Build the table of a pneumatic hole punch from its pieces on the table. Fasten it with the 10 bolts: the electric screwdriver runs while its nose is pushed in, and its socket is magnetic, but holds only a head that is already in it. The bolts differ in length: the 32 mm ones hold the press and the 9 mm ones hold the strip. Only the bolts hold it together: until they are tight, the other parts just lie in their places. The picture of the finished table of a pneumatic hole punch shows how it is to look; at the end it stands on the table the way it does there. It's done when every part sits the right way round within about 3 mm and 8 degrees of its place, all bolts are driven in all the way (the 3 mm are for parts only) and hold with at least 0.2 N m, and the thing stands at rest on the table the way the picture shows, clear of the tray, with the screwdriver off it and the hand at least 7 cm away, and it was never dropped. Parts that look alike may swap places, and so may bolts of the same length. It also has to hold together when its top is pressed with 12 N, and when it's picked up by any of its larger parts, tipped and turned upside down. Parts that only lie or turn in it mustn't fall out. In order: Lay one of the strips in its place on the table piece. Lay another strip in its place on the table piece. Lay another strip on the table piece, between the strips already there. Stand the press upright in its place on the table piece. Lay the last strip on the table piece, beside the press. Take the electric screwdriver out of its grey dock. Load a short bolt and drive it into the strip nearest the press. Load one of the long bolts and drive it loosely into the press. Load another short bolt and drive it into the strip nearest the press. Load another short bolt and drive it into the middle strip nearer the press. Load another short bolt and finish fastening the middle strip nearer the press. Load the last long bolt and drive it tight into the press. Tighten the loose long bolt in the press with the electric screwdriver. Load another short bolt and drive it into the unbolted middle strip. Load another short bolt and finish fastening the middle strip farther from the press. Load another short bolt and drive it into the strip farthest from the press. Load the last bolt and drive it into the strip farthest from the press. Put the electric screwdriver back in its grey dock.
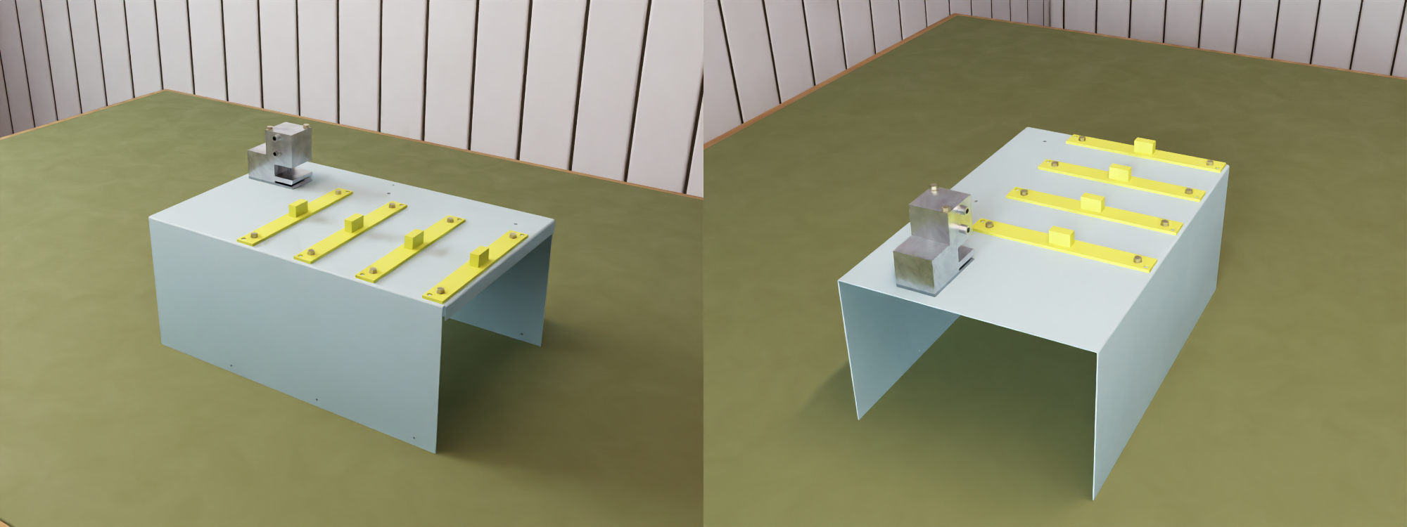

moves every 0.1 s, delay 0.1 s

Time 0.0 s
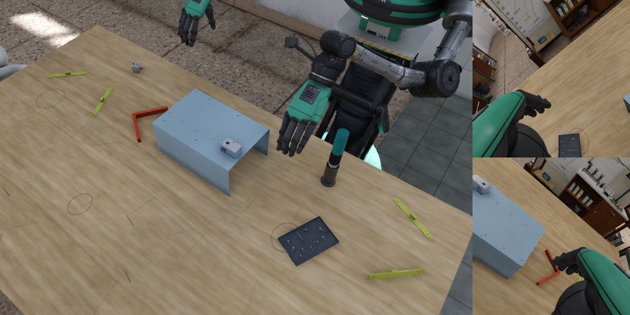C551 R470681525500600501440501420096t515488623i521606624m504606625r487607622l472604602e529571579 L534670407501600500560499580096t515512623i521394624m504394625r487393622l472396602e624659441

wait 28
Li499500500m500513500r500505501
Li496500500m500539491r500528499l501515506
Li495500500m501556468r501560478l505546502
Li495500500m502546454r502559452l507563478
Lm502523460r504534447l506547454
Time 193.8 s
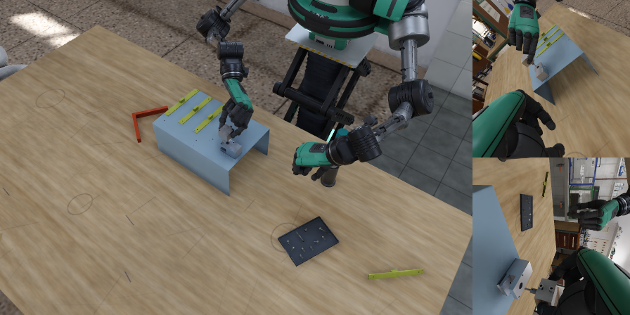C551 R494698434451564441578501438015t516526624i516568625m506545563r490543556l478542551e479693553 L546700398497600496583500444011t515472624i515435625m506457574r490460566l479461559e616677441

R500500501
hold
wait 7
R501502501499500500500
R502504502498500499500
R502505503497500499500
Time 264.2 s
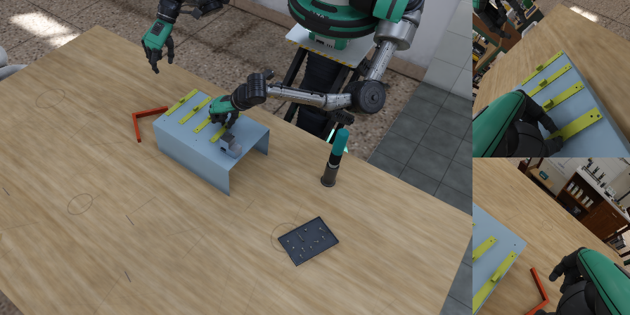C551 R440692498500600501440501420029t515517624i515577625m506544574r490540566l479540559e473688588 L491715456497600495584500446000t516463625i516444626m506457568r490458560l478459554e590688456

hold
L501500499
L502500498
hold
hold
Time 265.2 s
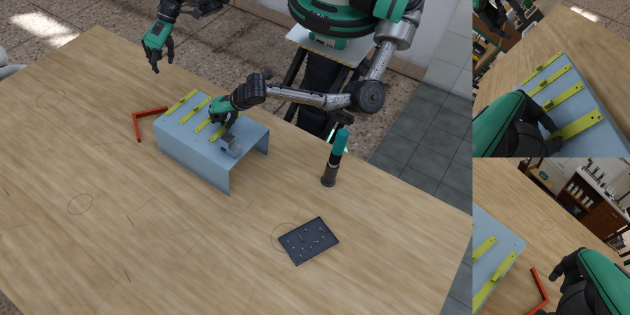C551 R440692498500600501440501420029t515517624i515577625m506544574r490540566l479540559e473688588 L491715456497600495584500446000t516462624i516444626m506457568r490458560l478459554e590688456

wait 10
L500499500
L501499499
L501500499
L502500499
L501500500
L500500502t501494498
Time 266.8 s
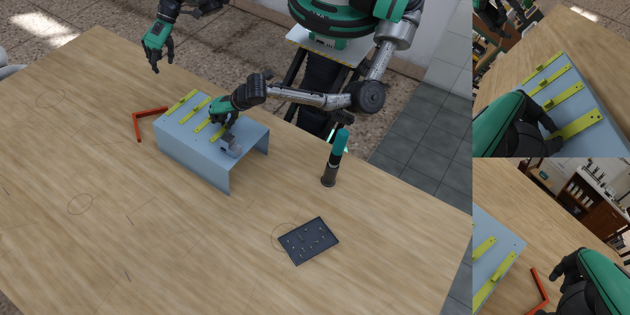C551 R440692498500600501440501420029t515517624i515577625m506544574r490540566l479540559e473688588 L491715456497600495584500446000t516462624i516444626m506457568r490458560l478459554e590688456

L498500503
hold
L499500500
L500501500
L501500500
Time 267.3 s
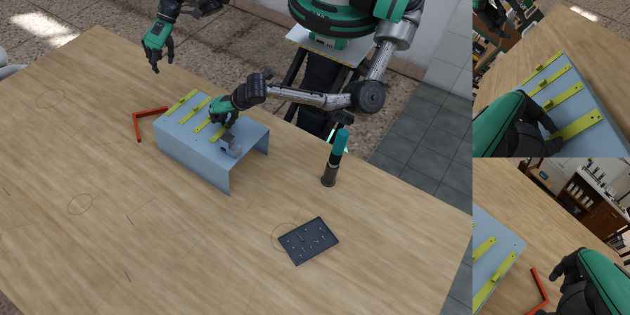C551 R440692498500600501440501420029t515517624i515577625m506544574r490540566l479540559e473688588 L491715456497600495584500446000t516463624i516444625m506457568r490458560l478459554e590688456

hold
hold
L500500500
hold
hold
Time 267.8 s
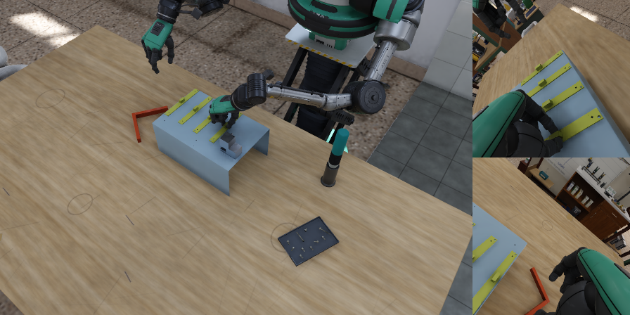C551 R440692498500600501440501420029t515517624i515577625m506544574r490540566l479540559e473688588 L491715456497600495584500446000t516463624i516444625m506457568r490458560l478459554e590688456

Lt501494499i500504499
Lt500497499i500502499
Lt500501500i501500500
Li500499500
L500500500t500502500i500498500
Lt500502500i499497500
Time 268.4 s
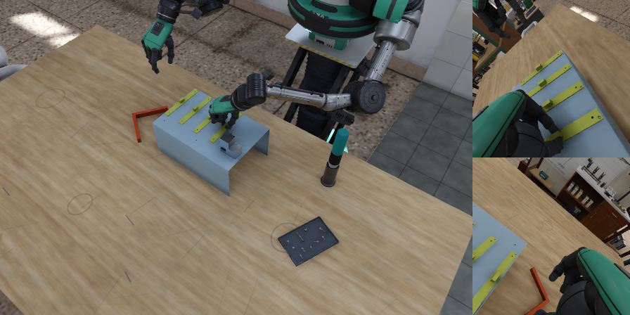C551 R440692498500600501440501420029t515517624i515577625m506544574r490540566l479540559e473688588 L491715456497600495584500446000t516465625i516443626m506457568r490458560l478459554e590688456

Lt500504500i499496500
Lt500505500i499495500m500500502r500500502l500500502
Lm500501503r500501504l500500503
Lt500502500m500501504r500501505
Lt499500500m500501503r500501503
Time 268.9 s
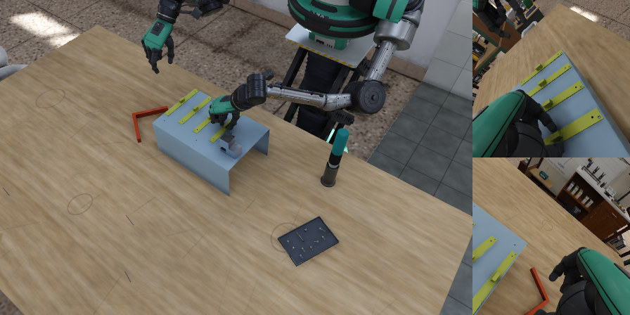C551 R440692498500600501440501420029t515517624i515577625m506544574r490540566l479540559e473688588 L491715456497600495584500446007t515470625i515438625m506457570r490459563l478460556e590688456

L500495500t500501500i500498500m500500502r500500502l500500502
L501488500t499500500i500499500m500499502
L498479496t500502500i500498500r500500501
L493473490m500499502l501501501
L487473482
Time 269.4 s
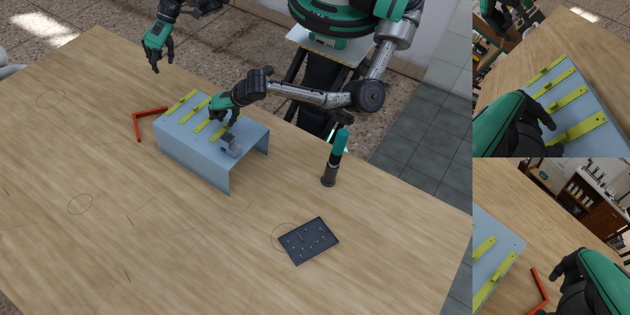C551 R440692498500600501440501420029t515517624i515577625m506544574r490540566l479540559e473688588 L491709455497600495584500446010t515471625i515436625m506457573r490459566l478460558e589686455

L483476476
L485483477
L490488482
L496494489
hold
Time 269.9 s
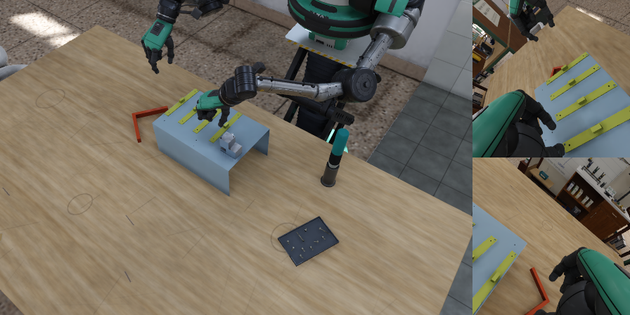C551 R440692498500600501440501420029t515517624i515577625m506544574r490540566l479540559e473688588 L484700445498600496584500446011t515472625i515435626m506456574r490460566l479460559e580675454

L500499499
hold
L500500500
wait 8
L501501502
L503505506
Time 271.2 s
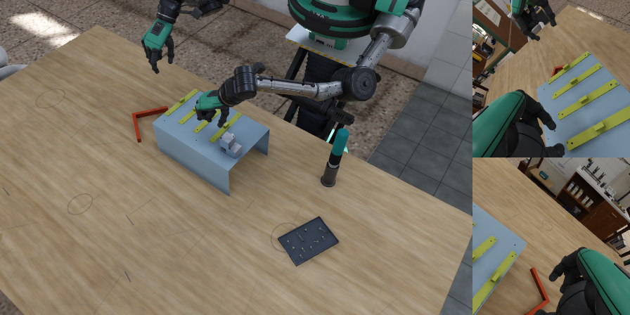C551 R440692498500600501440501420029t515517624i515577625m506544574r490540566l479540559e473688588 L484699444497600495584500446011t515472625i515435626m506456574r490460566l479460559e579674454

L506510511501499499500
L510514515
L512516517501499499500
L513518517501499498500
L511518517502499498500t500499500i499501500
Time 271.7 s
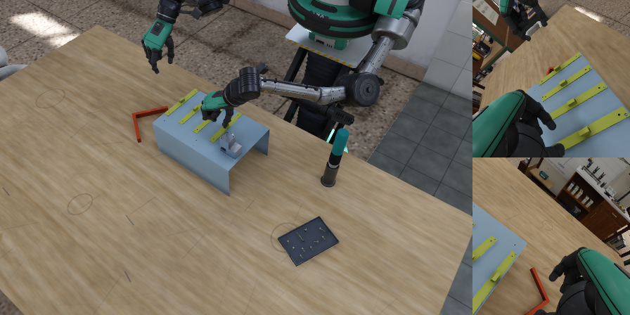C551 R440692498500600501440501420029t515517624i515577625m506544574r490540566l479540559e473688588 L488705450498600496585499448011t515472625i515435626m506456574r490460566l479460559e584681454

L509518513
L506517509t500498500i500502500
L502514504t501493499i501506499m500500498r500500499l500500499
L500509501t500498500i500501500m499500500r500500501l500500501
L499504500
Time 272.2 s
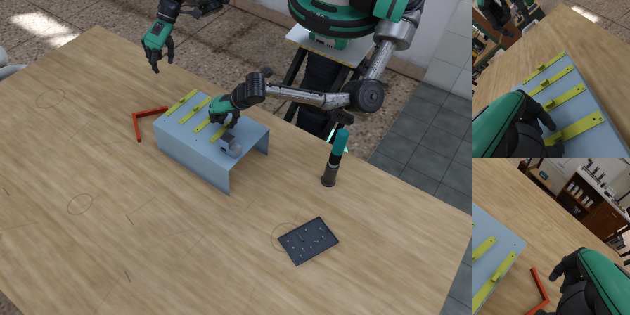C551 R440692498500600501440501420029t515517624i515577625m506544574r490540566l479540559e473688588 L492714456500600498586499448007t515469624i515437625m506456574r490460566l479461559e589687456

L500501500m500500501r500500501
hold
Lt500496500i501505500
Lt500494500
Lt500494500i501506500
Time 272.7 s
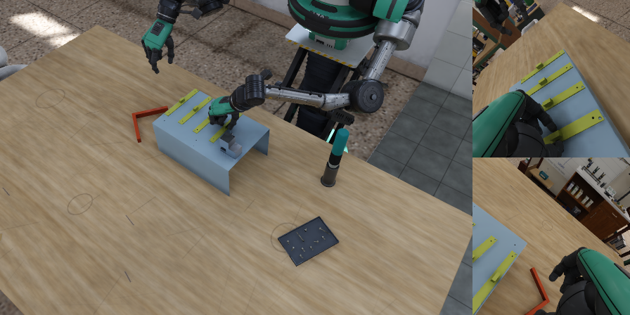C551 R440692498500600501440501420029t515517624i515577625m506544574r490540566l479540559e473688588 L491715456500600498586499448004t515467625i516439626m506456574r490460567l479460560e589688456

Lt500495500i500506500
Li500505500
Lt500497499i500503499r500500499
Lt500494498i501505498m500500498r500500497l500500498
Lm500500497
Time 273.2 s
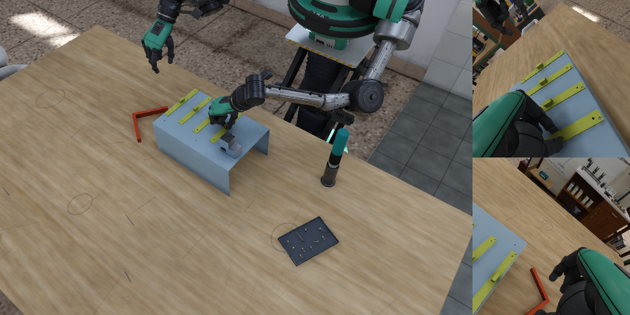C551 R440692498500600501440501420029t515517624i515577625m506544574r490540566l479540559e473688588 L491715456500600498586499448000t515463625i516444626m506456574r490460566l479461560e589688456

Lt500492498i501507498m500500497r500500497l500500497
L500499500m500500497r500500497
Lt501493498m500500497r500500497l500500498
L500499500m500500497r500499498l500499498
Lm500500497r500499498l500499498
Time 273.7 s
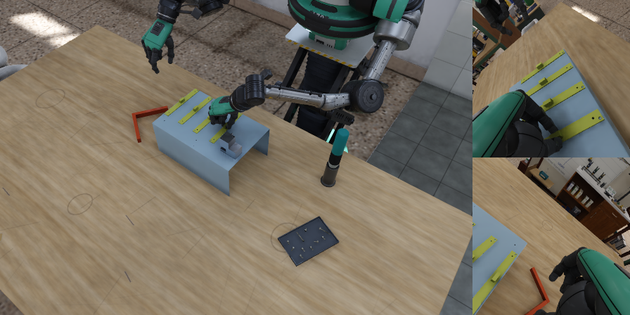C551 R440692498500600501440501420029t515517624i515577625m506544574r490540566l479540559e473688588 L491715456500600498586499448000t515462625i516444626m506456570r490460562l479460557e589688456

hold
hold
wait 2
L501498500
L501496500
L501493500
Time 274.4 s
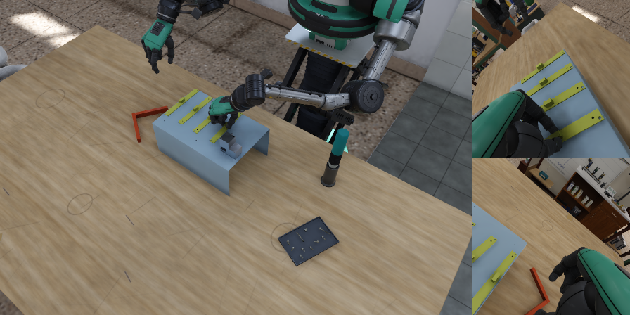C551 R440692498500600501440501420029t515517624i515577625m506544574r490540566l479540559e473688588 L492714456500600498586499448000t515462625i516444626m506456567r490459560l478459555e589688456

L500490500
L500492500t500493498
L500496501
hold
hold
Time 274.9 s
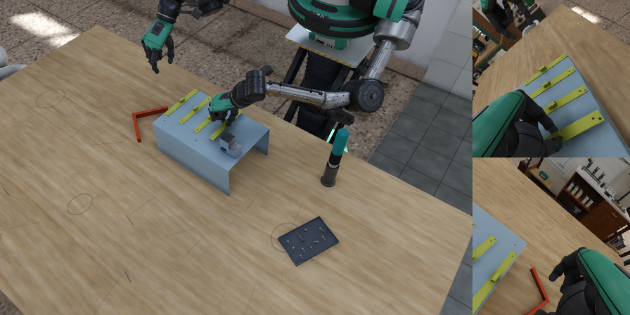C551 R440692498500600501440501420029t515517624i515577625m506544574r490540566l479540559e473688588 L492711456500600498586499448000t515462625i516444626m506456567r490459560l478459555e588687456

L500500500t501493498
hold
hold
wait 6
L500501500i501508498
L499505501498501502500
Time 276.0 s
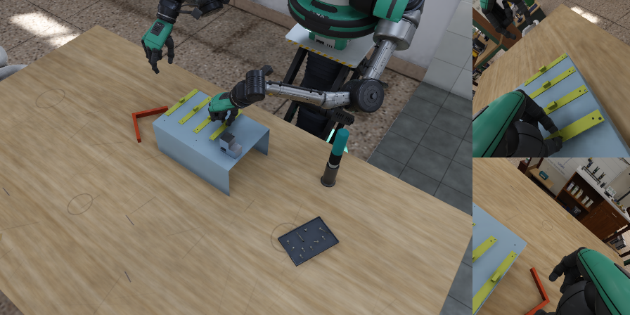C551 R440692498500600501440501420029t515517624i515577625m506544574r490540566l479540559e473688588 L492711456500600498586499448000t515462625i516444626m506456567r490459560l478459555e588687456

L498507501497502503500
L499506501498502502500
hold
L501501501
hold
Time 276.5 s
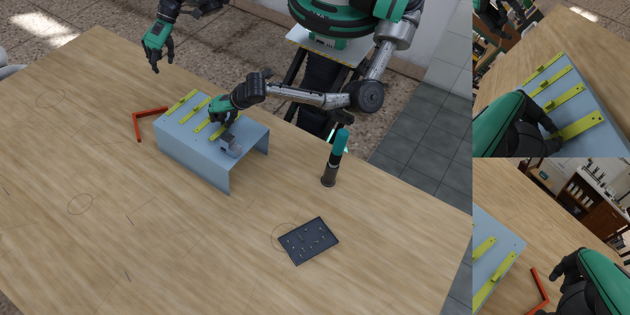C551 R440692498500600501440501420029t515517624i515577625m506544574r490540566l479540559e473688588 L491714456498600495584499446000t515462625i516444626m506456567r490459560l478459555e589688456

L499500500
L498500499
L500500500
L501500501
L502500499
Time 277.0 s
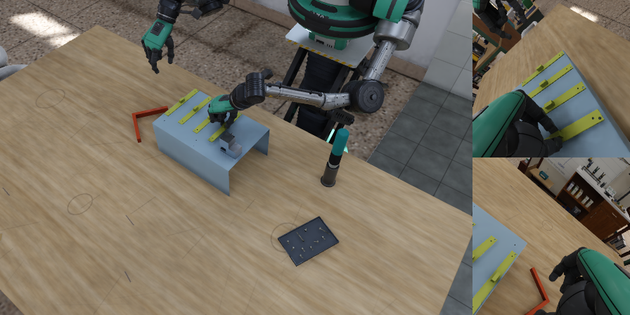C551 R440692498500600501440501420029t515517624i515577625m506544574r490540566l479540559e473688588 L491714456498600495584499446000t515462625i516444626m506456567r490459560l478459555e589688456

hold
L502500499
hold
L501500500
L500500500
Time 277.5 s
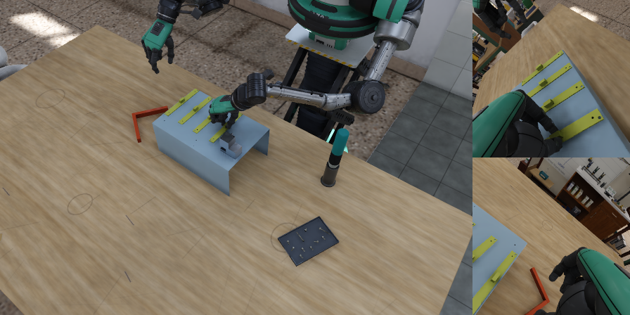C551 R440692498500600501440501420029t515517624i515577625m506544574r490540566l479540559e473688588 L491714456498600495584500446000t515462625i516444626m506456567r490459560l478459555e590688456

L500501500
hold
L499501502
L498501502
hold
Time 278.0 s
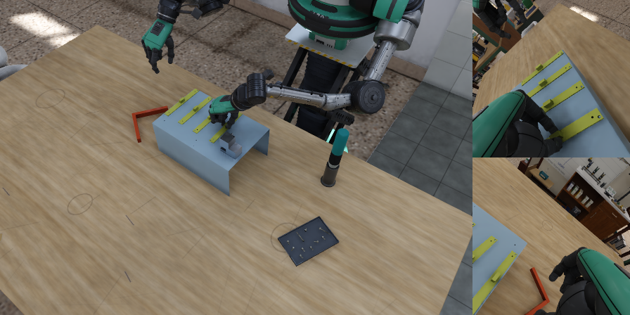C551 R440692498500600501440501420029t515517624i515577625m506544574r490540566l479540559e473688588 L491715456498600495584500446000t515463625i516444626m506456567r490459560l478459555e590688456

hold
L500501500
L501501499
hold
Lt500493498
L500501501
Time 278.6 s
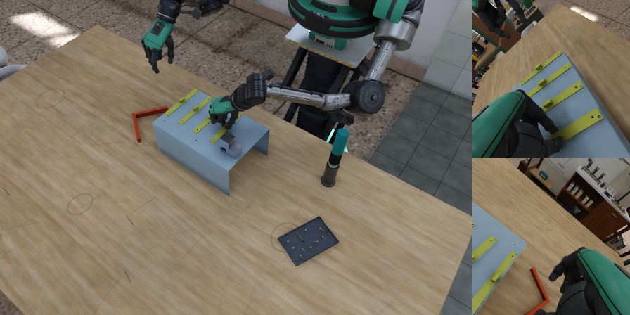C551 R440692498500600501440501420029t515517624i515577625m506544574r490540566l479540559e473688588 L491715456498600495584499446000t515463625i516445626m506456567r490459560l478459555e590688456

L499501501
hold
Lt501493498
hold
hold
Li501506498
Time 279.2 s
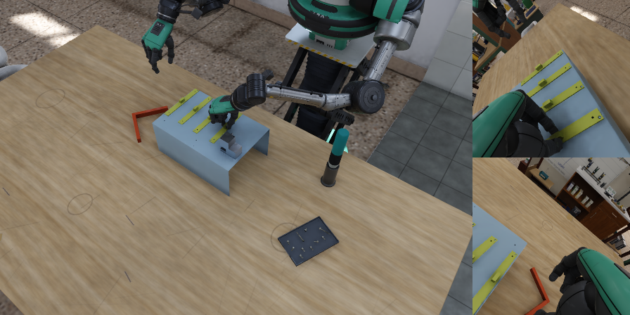C551 R440692498500600501440501420029t515517624i515577625m506544574r490540566l479540559e473688588 L491715456498600495584500446000t515464625i516445626m506456567r490459560l478459555e589688456

hold
hold
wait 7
L498501501
L498501502
L498500502i501505498
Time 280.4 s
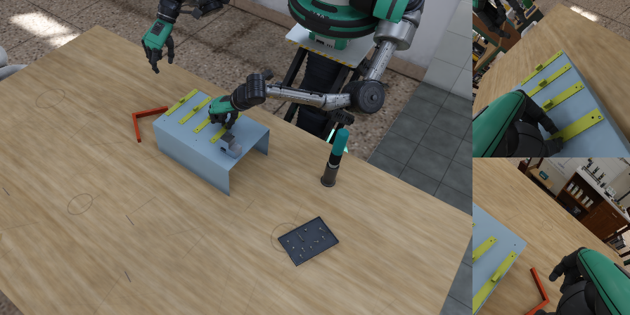C551 R441692498500600501440501420029t515517624i515577625m506544574r490540566l479540559e473688588 L491715456498600495584499446000t515464625i516446626m506456567r490459560l478459555e589688456

L497501502
hold
hold
L499501500
L500501500
